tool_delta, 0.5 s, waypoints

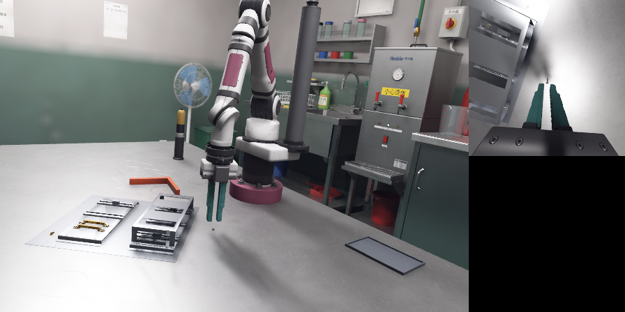R -16 337 815, 0 100 0, 97 0 24, 11. Camera 376, 2 22 98, 100 -10 0

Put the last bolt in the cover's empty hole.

R501500508500500499500
